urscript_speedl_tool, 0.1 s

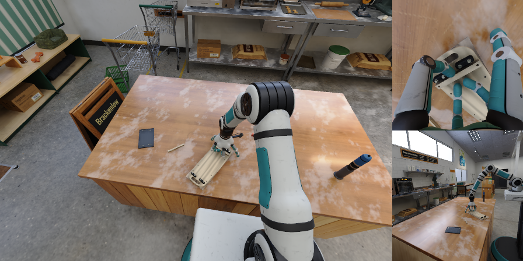R 154 876 542, 0 100 0, -63 0 -77, 24, tips 0 -21 133, 93 -30 143, 11 15 133, -11 16 132, -92 -30 143. Base. Camera 900, 0 78 62, 100 0 0

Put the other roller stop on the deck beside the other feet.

speedl(in_tool([-0.003, -0.010, -0.055, 0.00, 0.00, 0.51]), a=5)
rq_move(209)
set_thumb([0.000, 0.000, 0.000])
set_index([0.042, -0.012, -0.030])
set_middle([0.000, 0.000, 0.000])
set_ring([0.000, 0.000, 0.000])
set_little([-0.031, -0.007, -0.020])
set_base([0.000, 0.000, 0.00])
